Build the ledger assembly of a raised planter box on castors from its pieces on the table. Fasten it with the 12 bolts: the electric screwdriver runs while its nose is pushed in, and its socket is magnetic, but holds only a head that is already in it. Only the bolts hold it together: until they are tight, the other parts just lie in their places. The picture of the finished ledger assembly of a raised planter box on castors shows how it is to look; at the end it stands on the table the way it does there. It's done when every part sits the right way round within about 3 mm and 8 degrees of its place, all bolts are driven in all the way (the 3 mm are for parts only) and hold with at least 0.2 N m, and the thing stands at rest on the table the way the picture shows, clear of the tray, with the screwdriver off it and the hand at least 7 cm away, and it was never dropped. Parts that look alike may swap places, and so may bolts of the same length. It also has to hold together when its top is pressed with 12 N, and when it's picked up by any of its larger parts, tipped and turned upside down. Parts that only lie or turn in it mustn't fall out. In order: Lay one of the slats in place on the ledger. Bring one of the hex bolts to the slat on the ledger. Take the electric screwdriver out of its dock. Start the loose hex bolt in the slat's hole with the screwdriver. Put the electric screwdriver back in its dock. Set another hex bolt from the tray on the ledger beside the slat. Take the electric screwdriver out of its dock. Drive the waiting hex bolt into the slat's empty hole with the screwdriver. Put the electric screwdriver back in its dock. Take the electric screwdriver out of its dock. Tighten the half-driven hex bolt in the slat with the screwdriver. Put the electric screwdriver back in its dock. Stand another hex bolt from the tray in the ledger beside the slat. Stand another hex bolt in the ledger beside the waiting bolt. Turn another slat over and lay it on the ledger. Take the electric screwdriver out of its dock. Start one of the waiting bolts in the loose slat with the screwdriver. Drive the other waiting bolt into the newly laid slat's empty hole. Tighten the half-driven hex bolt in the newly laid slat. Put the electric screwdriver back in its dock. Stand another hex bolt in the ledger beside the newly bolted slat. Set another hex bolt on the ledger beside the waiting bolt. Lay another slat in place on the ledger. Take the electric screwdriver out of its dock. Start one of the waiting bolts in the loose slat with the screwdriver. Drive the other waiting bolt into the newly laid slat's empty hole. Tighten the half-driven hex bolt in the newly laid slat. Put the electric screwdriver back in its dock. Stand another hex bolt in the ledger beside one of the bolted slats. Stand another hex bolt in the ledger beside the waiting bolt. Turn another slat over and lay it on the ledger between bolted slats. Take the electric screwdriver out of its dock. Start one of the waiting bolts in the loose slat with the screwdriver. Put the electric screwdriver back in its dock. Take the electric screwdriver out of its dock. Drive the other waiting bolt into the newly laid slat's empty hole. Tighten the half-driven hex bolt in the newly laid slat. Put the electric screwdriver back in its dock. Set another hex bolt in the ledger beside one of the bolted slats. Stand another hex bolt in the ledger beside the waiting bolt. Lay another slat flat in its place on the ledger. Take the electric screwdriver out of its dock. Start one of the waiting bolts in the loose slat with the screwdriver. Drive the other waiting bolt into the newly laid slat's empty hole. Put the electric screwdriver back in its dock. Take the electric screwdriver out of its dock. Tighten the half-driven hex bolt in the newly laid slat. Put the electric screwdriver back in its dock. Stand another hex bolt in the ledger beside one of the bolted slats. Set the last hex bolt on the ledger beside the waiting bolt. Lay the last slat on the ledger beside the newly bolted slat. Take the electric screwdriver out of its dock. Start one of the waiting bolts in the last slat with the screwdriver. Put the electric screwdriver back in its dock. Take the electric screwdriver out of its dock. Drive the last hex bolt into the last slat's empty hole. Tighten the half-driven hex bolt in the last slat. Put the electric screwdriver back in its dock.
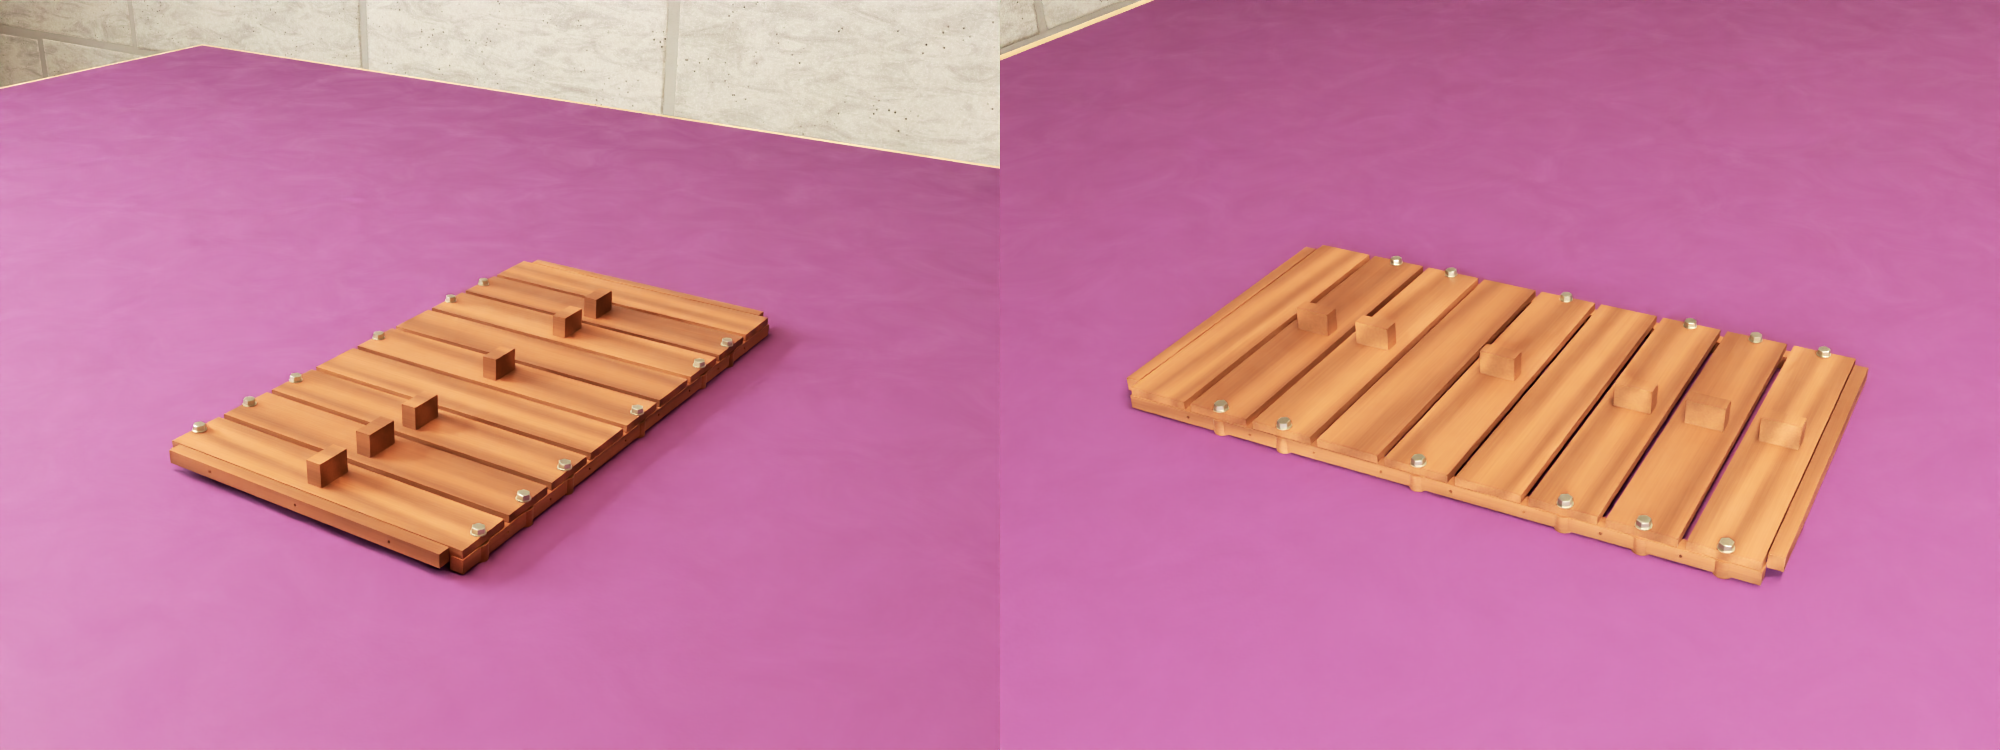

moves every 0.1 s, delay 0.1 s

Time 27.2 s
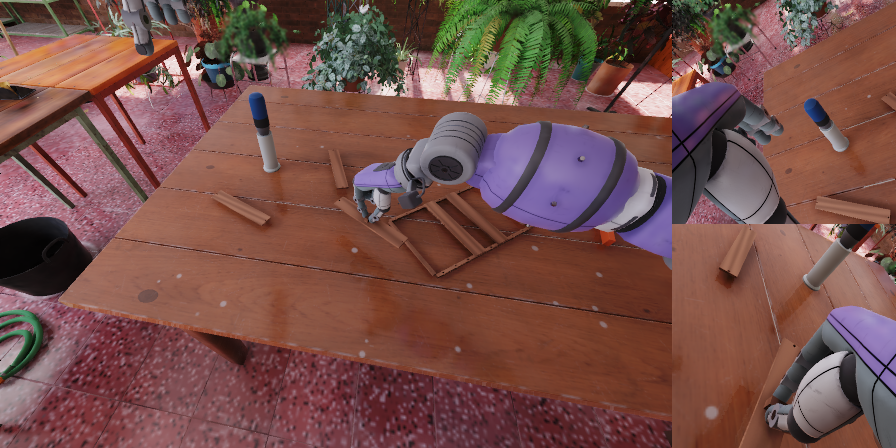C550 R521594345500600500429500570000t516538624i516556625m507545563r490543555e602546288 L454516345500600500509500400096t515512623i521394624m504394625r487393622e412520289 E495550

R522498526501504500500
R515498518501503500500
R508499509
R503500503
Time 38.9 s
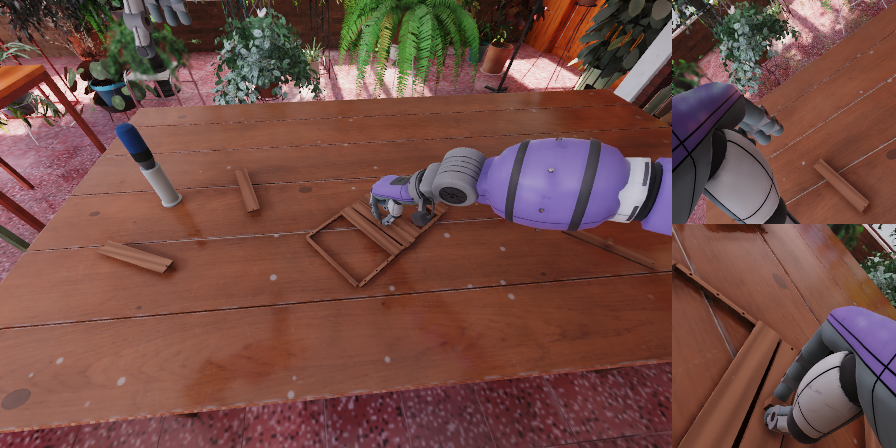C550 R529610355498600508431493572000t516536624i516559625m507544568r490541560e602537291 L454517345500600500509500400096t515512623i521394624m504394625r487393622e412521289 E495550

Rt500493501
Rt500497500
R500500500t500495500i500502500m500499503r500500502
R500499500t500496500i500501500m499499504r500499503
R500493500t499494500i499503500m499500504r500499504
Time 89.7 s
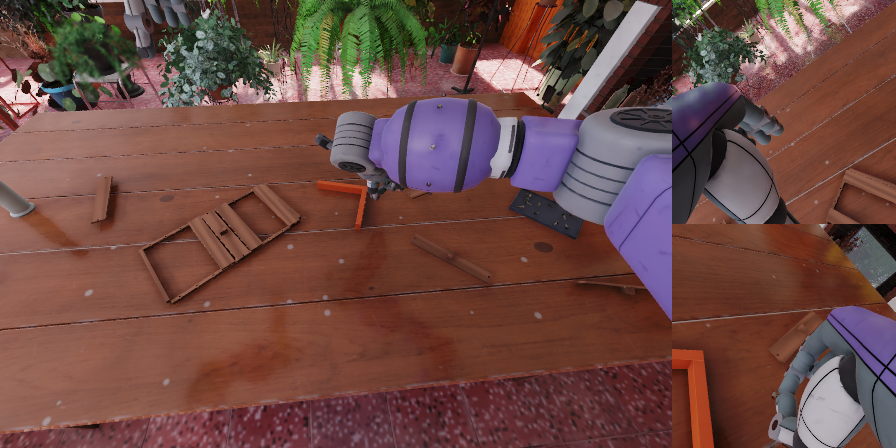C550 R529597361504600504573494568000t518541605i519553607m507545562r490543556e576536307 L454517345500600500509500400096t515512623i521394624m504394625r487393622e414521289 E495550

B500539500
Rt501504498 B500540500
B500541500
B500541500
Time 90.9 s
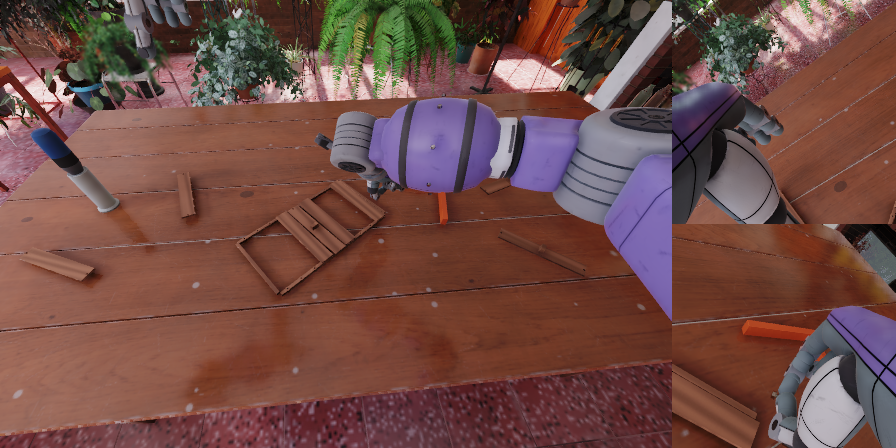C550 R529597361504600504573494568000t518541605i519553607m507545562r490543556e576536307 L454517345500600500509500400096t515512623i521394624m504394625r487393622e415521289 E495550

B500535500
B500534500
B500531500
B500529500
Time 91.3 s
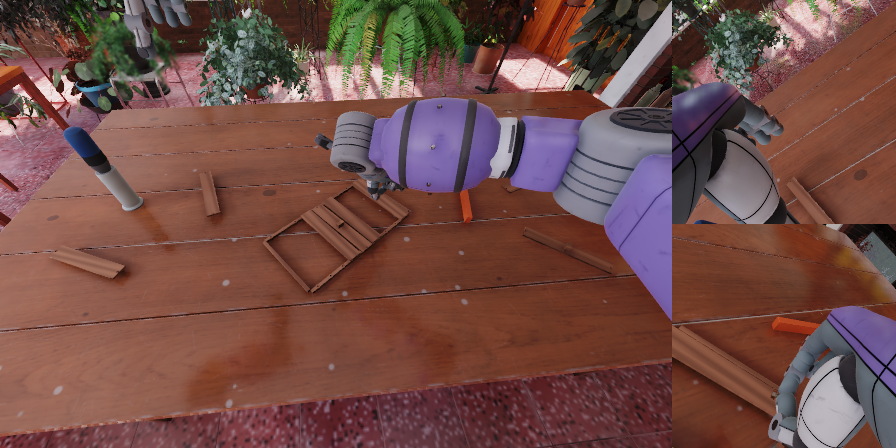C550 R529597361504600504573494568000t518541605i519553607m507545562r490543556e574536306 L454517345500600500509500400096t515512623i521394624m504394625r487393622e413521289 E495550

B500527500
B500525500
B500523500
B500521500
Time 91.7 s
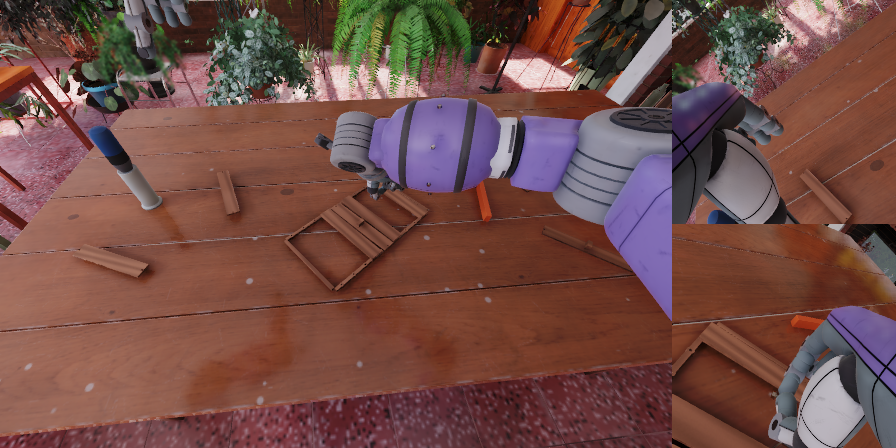C550 R529597361504600504573494568000t518541605i519553607m507545562r490543556e575536307 L454517345500600500509500400096t515512623i521394624m504394625r487393622e414521289 E495550

B500518500
B500515500
B500512500
B500510500
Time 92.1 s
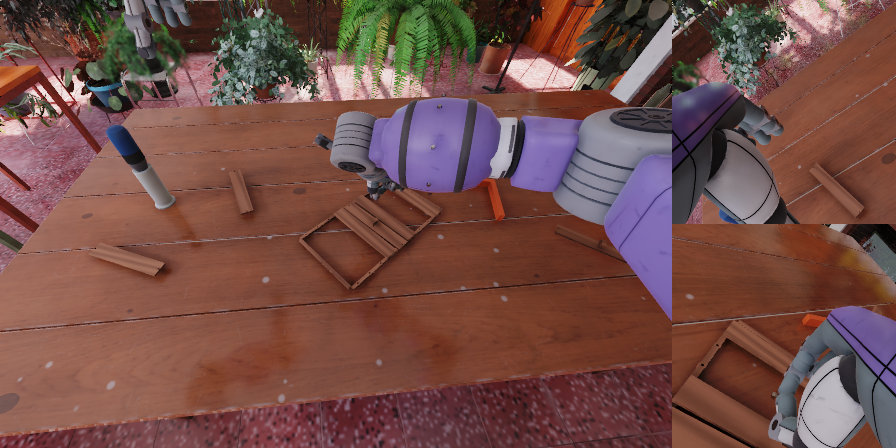C550 R529597361504600504573494568000t518541605i519553607m507545562r490543556e574536307 L454517345500600500509500400096t515512623i521394624m504394625r487393622e413521289 E495550

B500508500
hold
B500502500
hold
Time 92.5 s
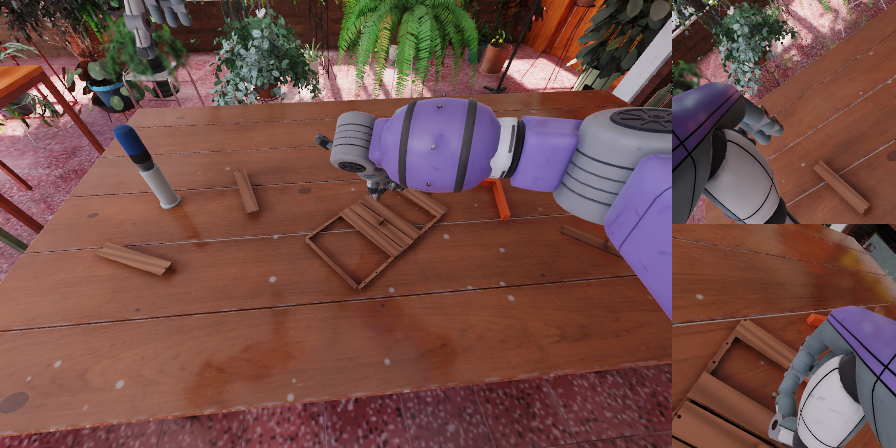C550 R529597361504600505573494568000t518541605i519553607m507545562r490543556e574536307 L454517345500600500509500400096t515512623i521394624m504394625r487393622e413521289 E495550

hold
hold
hold
hold
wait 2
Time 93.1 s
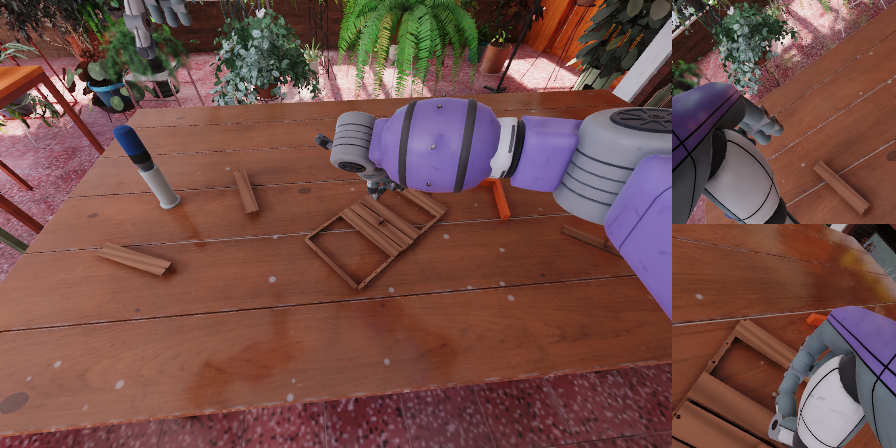C550 R529597361504600504573494568000t518541605i519553607m507545562r490543556e574536307 L454517345500600500509500400096t515512623i521394624m504394625r487393622e412521289 E495550

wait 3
R500498500
R500495499
R499501499
R498519498
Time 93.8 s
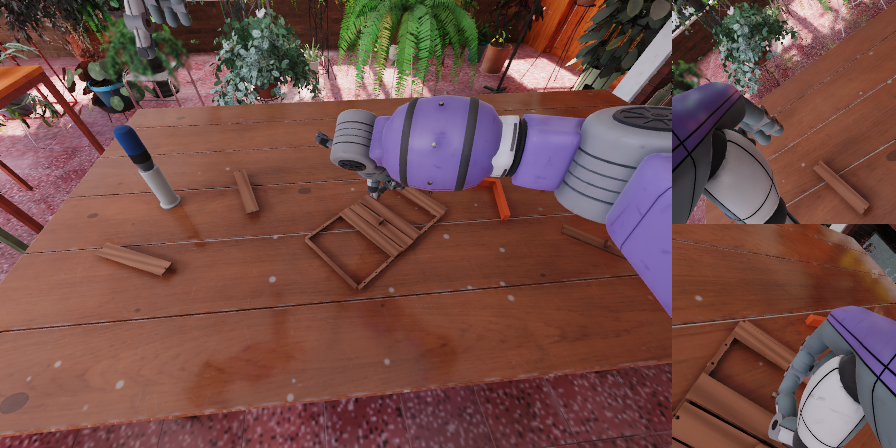C550 R529597361504600505573494568000t518541605i519553607m507545562r490543556e574535306 L454517345500600500509500400096t515512623i521394624m504394625r487393622e412521289 E495550

R498532498
R498530500
R499519501i500497498
R499509500
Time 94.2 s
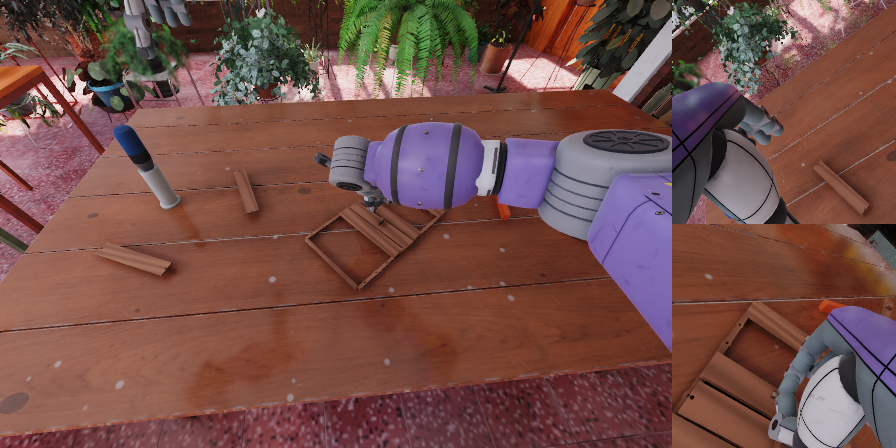C550 R528607360504600504573494568000t518541605i519553607m507545562r490543556e572541306 L454517345500600500509500400096t515512623i521394624m504394625r487393622e412521289 E495550

hold
hold
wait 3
R500502500
R500505500
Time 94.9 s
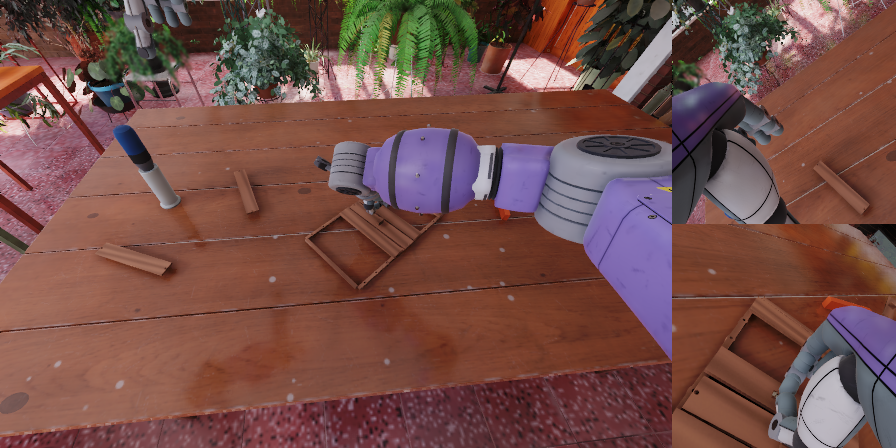C550 R528609360504600504573494568000t518541605i519553607m507545562r490543556e571542306 L454517345500600500509500400096t515512623i521394624m504394625r487393622e412521289 E495550

R500506500
R500505500e498499501
R500505500
R500505500500499500500
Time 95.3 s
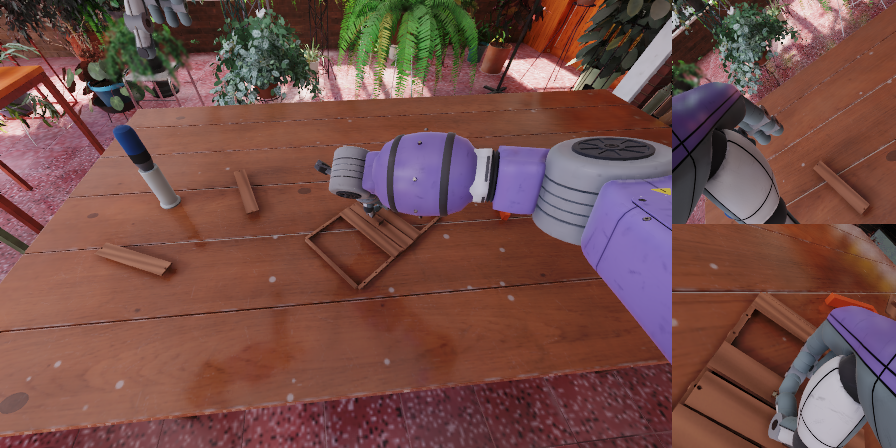C550 R528611360504600504573494568000t518541605i519553607m507545562r490543556e571543306 L454517345500600500509500400096t515512623i521394624m504394625r487393622e412521289 E495550

R501505500
R501505501
R500505501
R499504501t501502499i501498499
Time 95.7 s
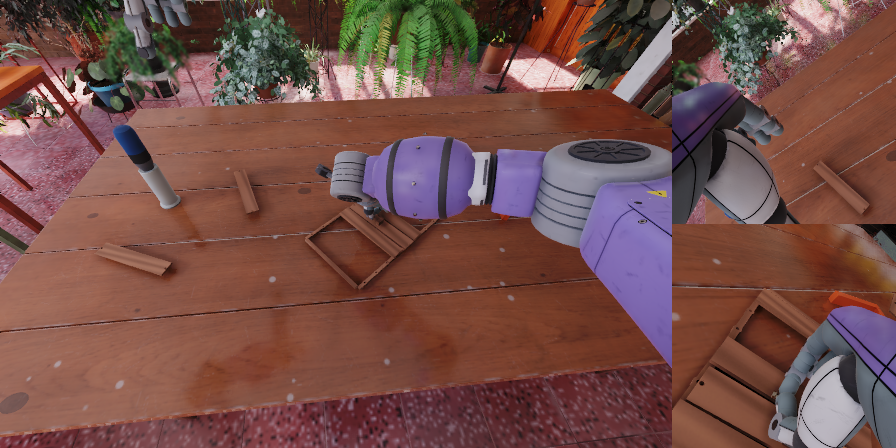C550 R528613361504600504573494568000t518541605i519553607m507545562r490543556e570544306 L454517345500600500509500400096t515512623i521394624m504394625r487393622e412521289 E495550

Rt500501500i500499500
Rt500499500i500501500
Rt500498500i500502500
Rt500497500i500503500
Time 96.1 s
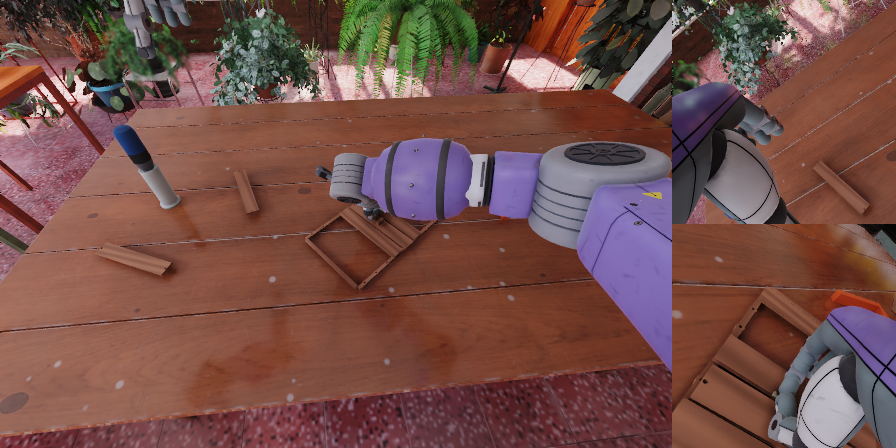C550 R528614361504600504573494568000t518541606i519553608m507545562r490543556e570544306 L454517345500600500509500400096t515512623i521394624m504394625r487393622e412521289 E495550

Ri500503500m500499504r500499503
Rt499498500i499502500m500498507r500499505
Rm500498507r500499505
Rm499500506r500499506
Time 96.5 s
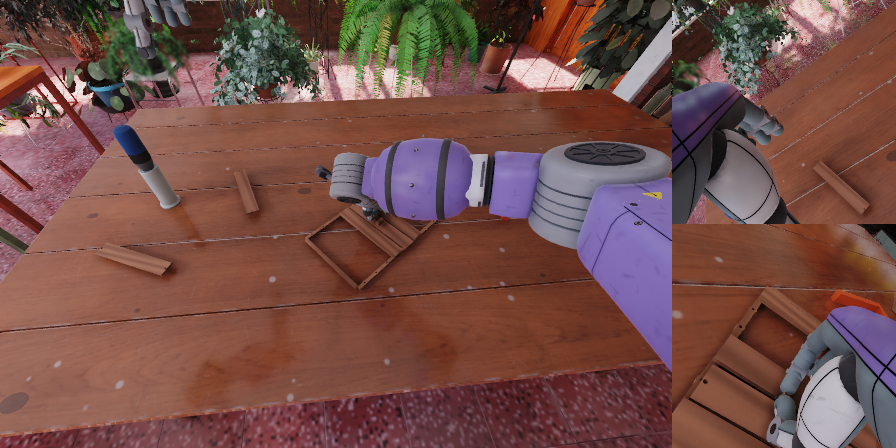C550 R528614361504600504573494568000t518538606i519557608m507543568r490542559e570544306 L454517345500600500509500400096t515512623i521394624m504394625r487393622e412521289 E495550

Rt500499501i500501500m499501505r500499505
R500501500r500499504
R500502499
R500503499m500500501r500500501
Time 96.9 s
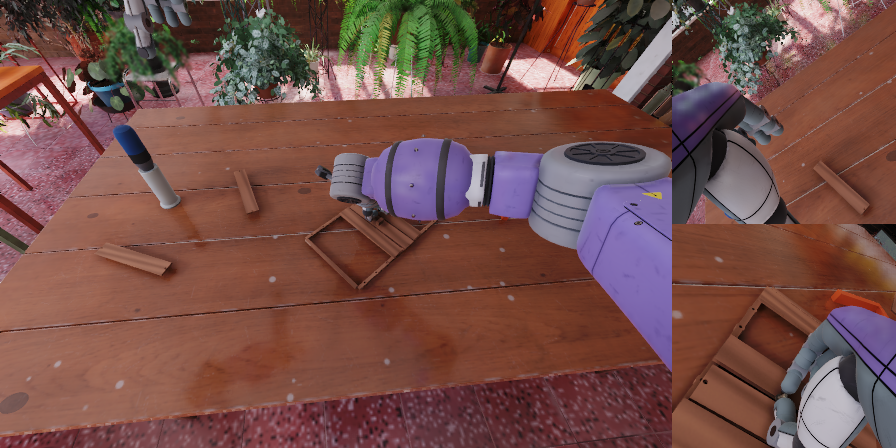C550 R528614361504600504573494568000t517537606i518558608m506543573r490540565e570544306 L454517345500600500509500400096t515512623i521394624m504394625r487393622e412521289 E495550

R500504500r500500501
hold
R500500500
Rt500499501
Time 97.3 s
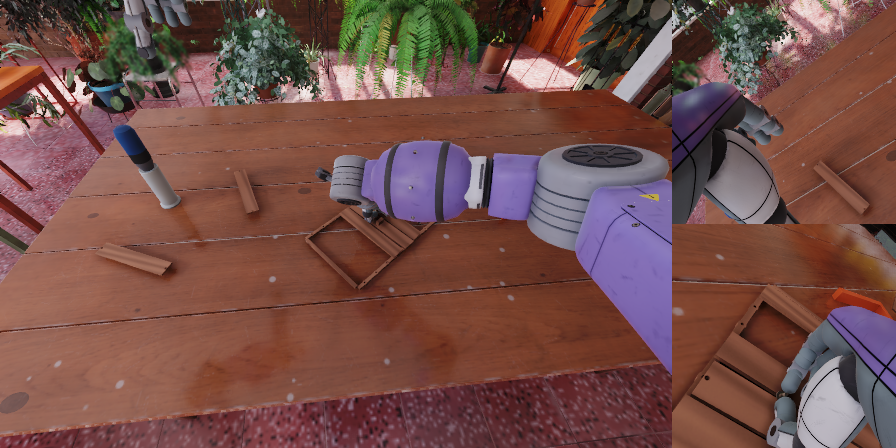C550 R528615361504600505573494568000t517537606i519558608m506543574r490540566e570545306 L454517345500600500509500400096t515512623i521394624m504394625r487393622e412521289 E495550

hold
hold
hold
R500500500
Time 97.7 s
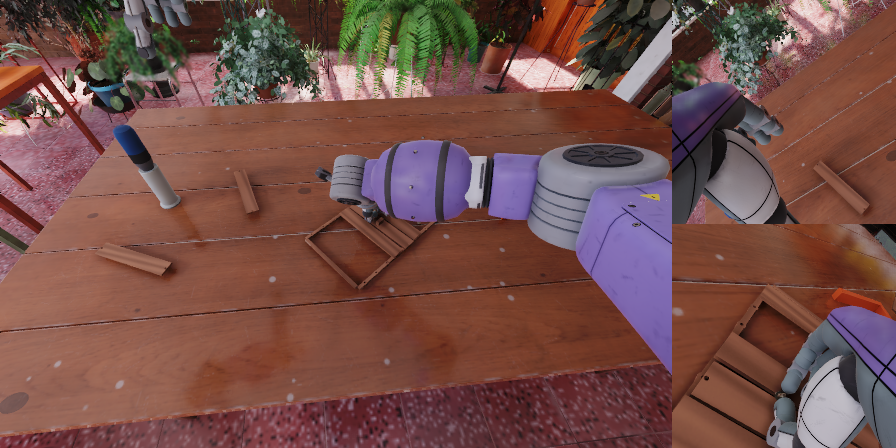C550 R528615361504600504573494568000t517537606i518558608m506543574r490540566e570545306 L454517345500600500509500400096t515512623i521394624m504394625r487393622e412521289 E495550

hold
hold
R500499500t501499500
hold
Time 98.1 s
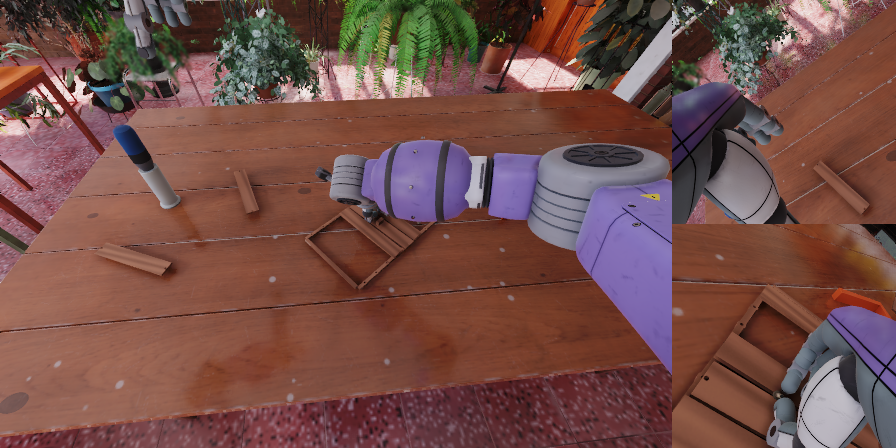C550 R528615361504600504573494568000t517537606i518558608m506543574r490540566e570545305 L454517345500600500509500400096t515512623i521394624m504394625r487393622e412521289 E495550

Rt500499500
R499500499
Rt499500500
hold
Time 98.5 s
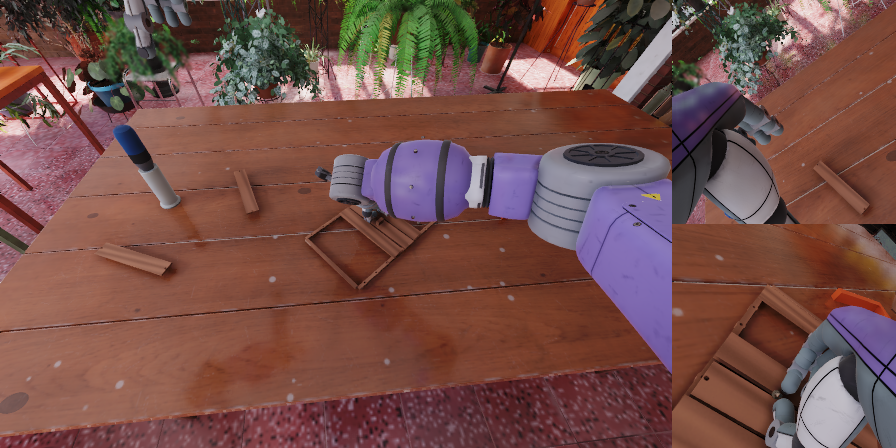C550 R528614360504600504573494568000t518536606i518558608m506543574r490540566e570545305 L454517345500600500509500400096t515512623i521394624m504394625r487393622e412521289 E495550

hold
R501500502
R502500503
R502500502
hold
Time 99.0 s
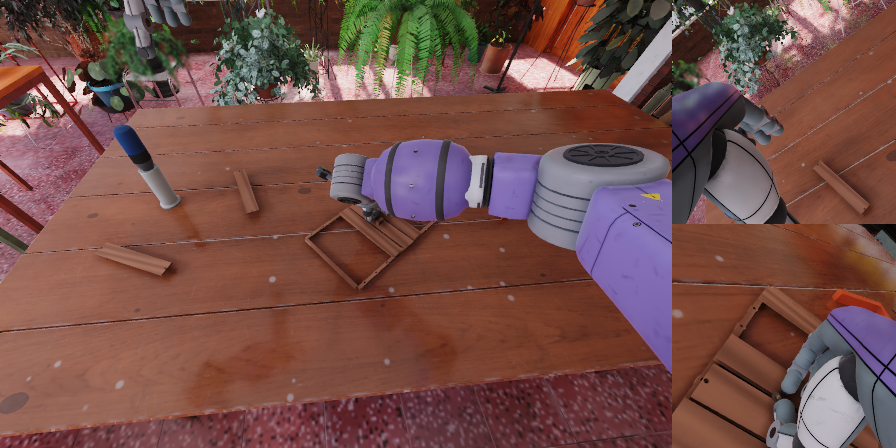C550 R528614361504600504573494568000t517536607i518558608m506543574r490540566e570545305 L454517345500600500509500400096t515512623i521394624m504394625r487393622e412521289 E495550

R499500498
R497500497
hold
hold
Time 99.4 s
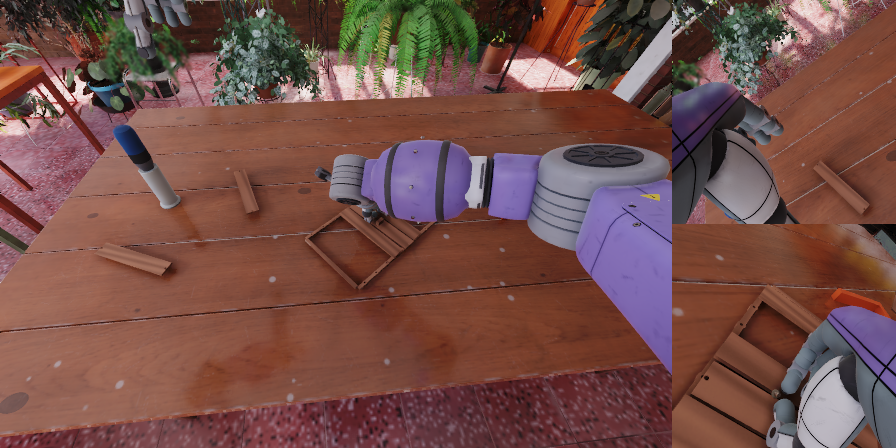C550 R528614360504600504573494568000t517536607i518558608m506543574r490540566e570545305 L454517345500600500509500400096t515512623i521394624m504394625r487393622e412521289 E495550

hold
R501499501i500501500
R501494500
R501490499t500498500i499502500
R502488497
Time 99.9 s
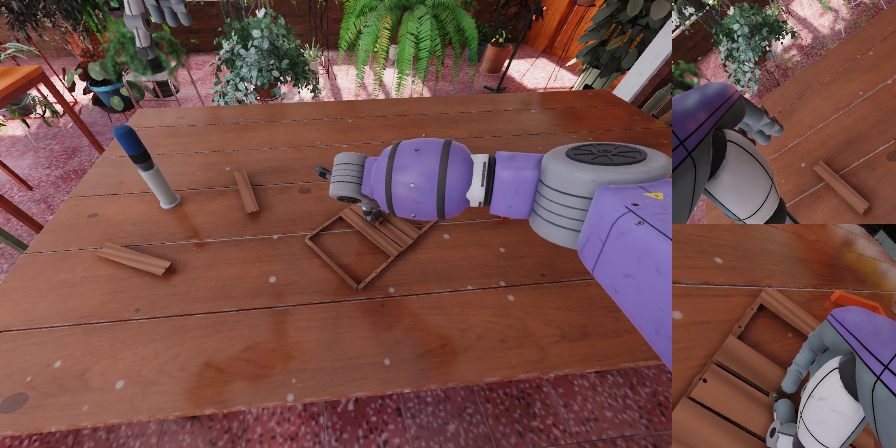C550 R528613360504600505573494568000t517536606i518559608m506543574r490540566e570544305 L454517345500600500509500400096t515512623i521394624m504394625r487393622e412521289 E495550

R504488496t501497500i500502500
R506488494i500501500
R505489494t500499500
R503493497
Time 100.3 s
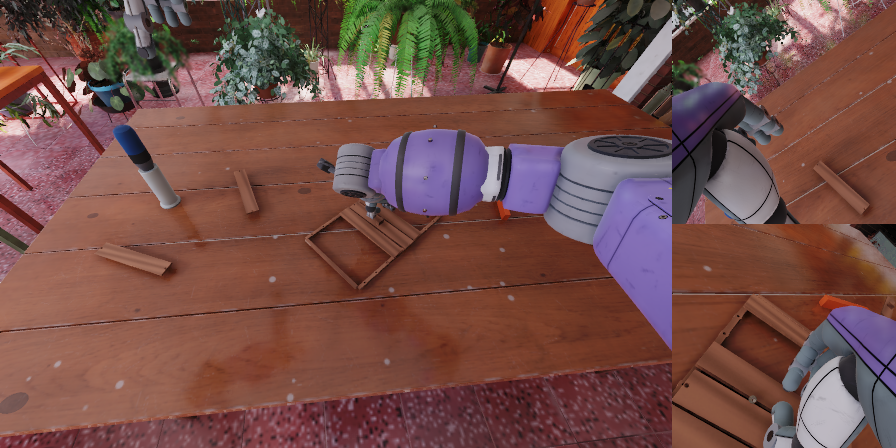C550 R530608358504600505573494568004t518533606i518561608m506543574r490540566e573542305 L454517345500600500509500400096t515512623i521394624m504394625r487393622e412521289 E495550

hold
R500500500
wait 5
L497502503r500504500
L491506511500499500500t500492502i500505501m500503500e493497495
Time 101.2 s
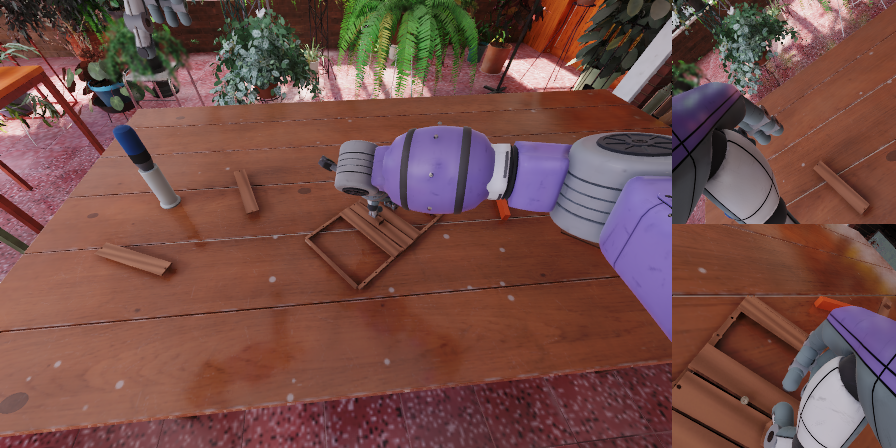C550 R530607358504600504573494568004t517533606i518561608m506543574r490540566e575541305 L454517345500600500509500400096t515512623i521394624m504394625r487393622e412521289 E495550

L483510519500498500500t500481504i500511503m500506501r500505500e488493491
L475514526500497500500t501463504i499521504m500513501r500505500e487494490
L471518530500497500500t501465501i499520503m500513500r500506500
L471519532501497500500t502467497i499519501m500512500r500505500
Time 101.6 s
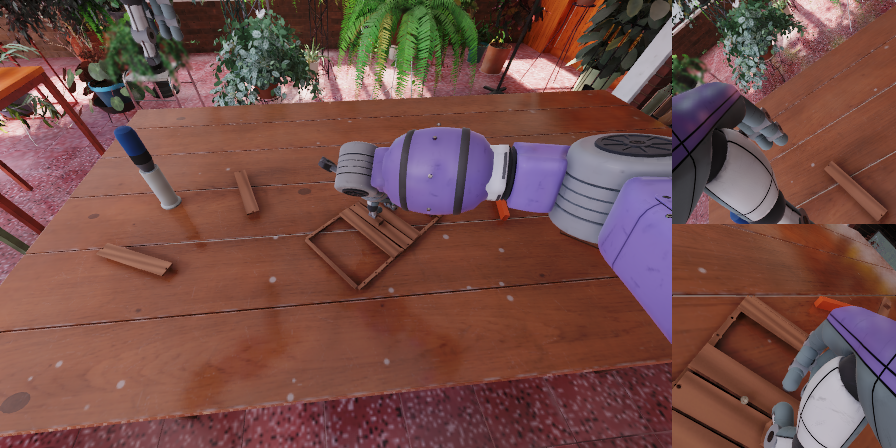C550 R530607358504600504573494568004t517533606i518561608m506543574r490540566e575541305 L447522353500600500511500401075t515493627i521406627m504400626r488399622e409519286 E495550

L471520534501496500500t501487497i500508499m500506499r500505500
L470520534501496500500t499517498i501497497m500510499r500515500
L468520532501496500500t498525499m500505499r500512500
L466520529501496500500m500503500
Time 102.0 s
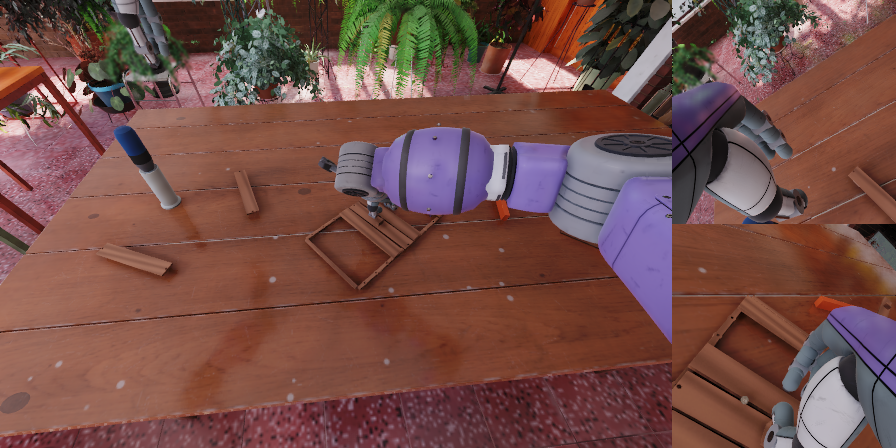C550 R530607358504600504573494568004t517533606i518561608m506543574r490540566e575541305 L433531368500600500517500401043t516476625i521420627m504416625r488412622e409522287 E495550

L464523527501496500500
L463524521501495501500
L462527514500494501500
L461528507500494501500
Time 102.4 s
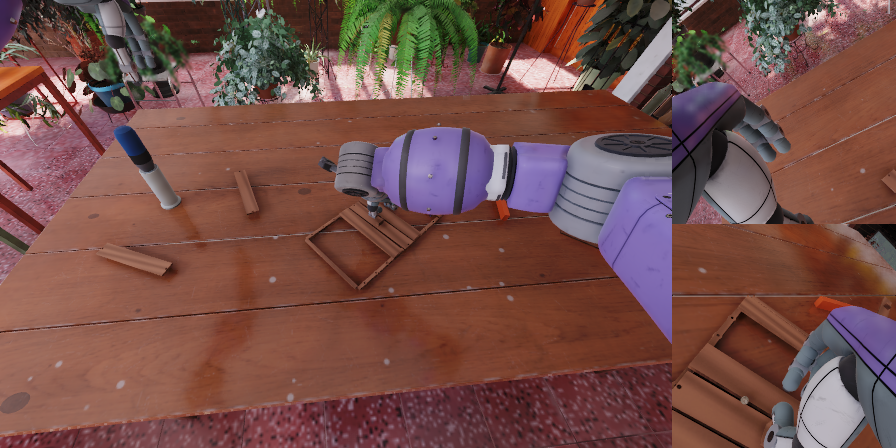C550 R530607358504600504573494568004t517533606i518561608m506543574r490540566e575541305 L419539378500600500523500403058t515489624i521417626m504416625r488416622e411523288 E495550

L461529501501494500500e487511490
L464530495501494500500
L469527492501495500500
L477520493501496500500
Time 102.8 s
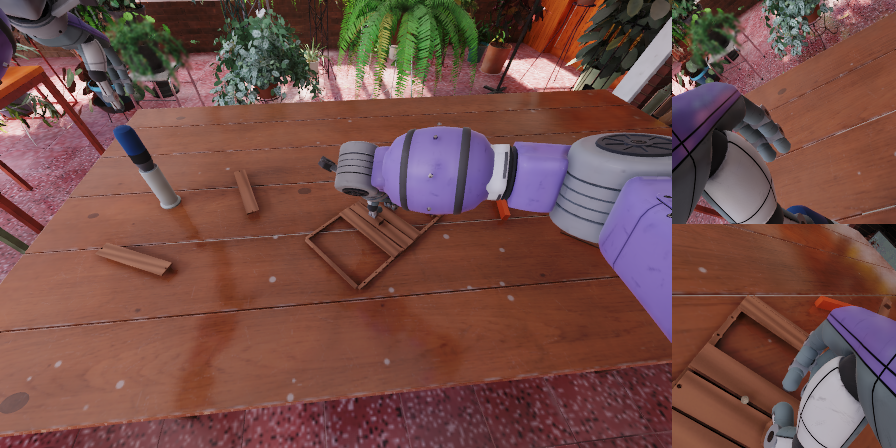C550 R530607358504600504573494568004t517533606i518561608m506543574r490540566e575541305 L402553378500600500532500405058t515490624i521417626m504416625r488416622e407527285 E495550

L486512496
L494505498
hold
hold
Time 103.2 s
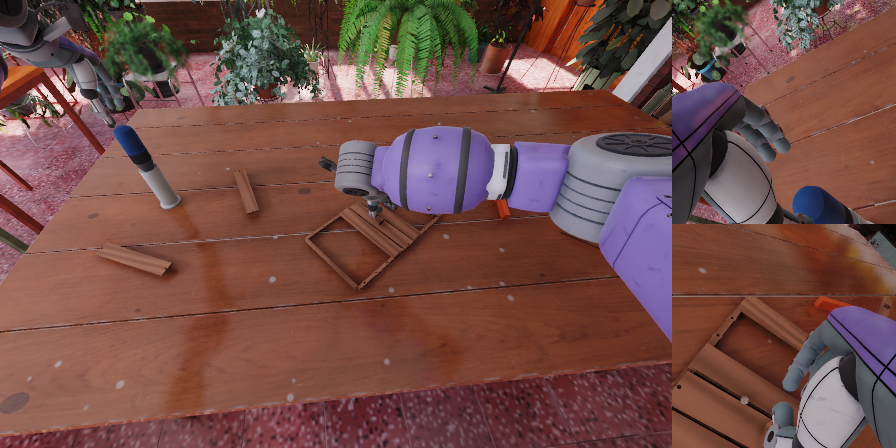C550 R530607358504600504573494568004t517533606i518561608m506543574r490540566e575541305 L396557376500600501534501406058t515490624i521417626m504416625r488416622e403531281 E495550

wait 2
L501502500t500499500i500501500m500501500r500501500
L501510497499500500500
L501519495m500502500r500501500
L500525495499499500500i500501500m500501500r500501500
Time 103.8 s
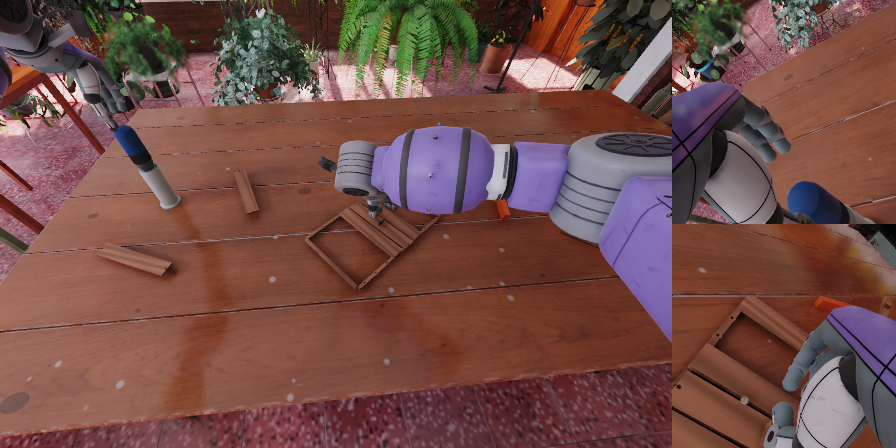C550 R530607358504600504573494568004t517533606i518561608m506543574r490540566e575541305 L397560375500600500534500406057t515489624i521417626m504417625r488417622e403532281 E495550

L500528496t500498500i500502500m500502500r500502500
L501530498t501495500m500501500
L501529500t501490500i500505500m500502500
L500525501t501487499i500507499m500504499
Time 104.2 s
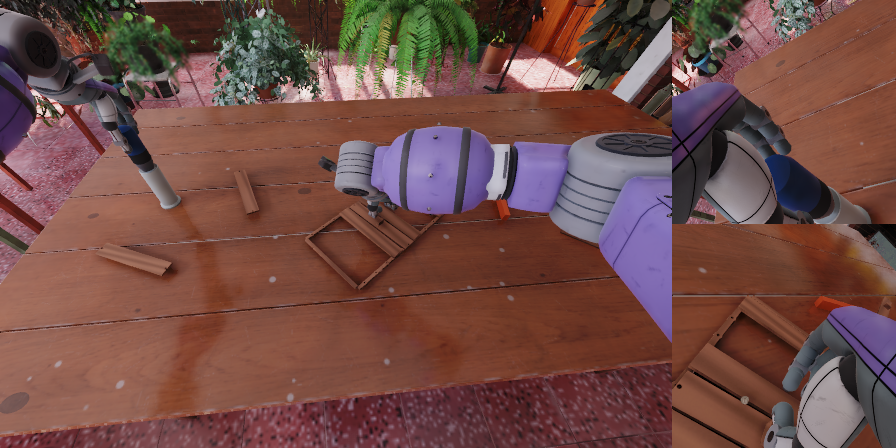C550 R530607358504600504573494568004t517533606i518561608m506543574r490540566e575541305 L397570374500600499535499406053t515487624i521419626m504419625r488418622e401538278 E495550

L500520501t500503500i500500499m500501500e500505499
L500512500i500497500
Lt499509501
Lt500503500m500499500
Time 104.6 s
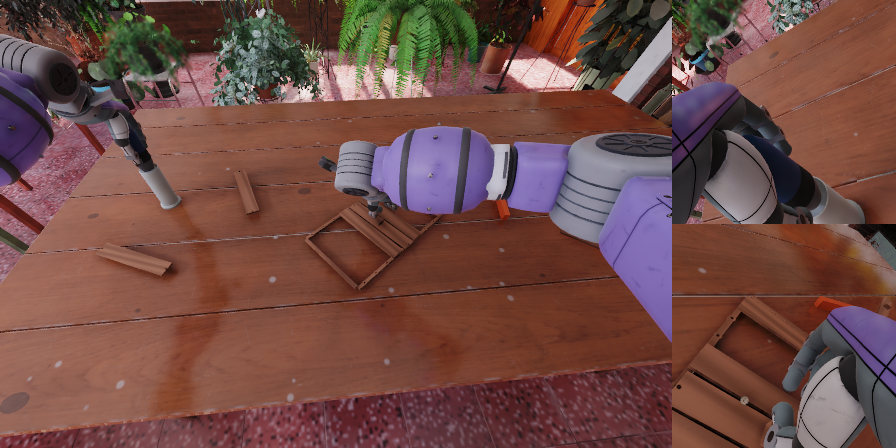C550 R530607358504600504573494568004t517533606i518561608m506543574r490540566e575541305 L397579374500600499535499406050t515485624i521420625m504420625r488419622e401541278 E495550

hold
Lt500499500
L500501500
L500503500
L500505500
L500505500500501501500
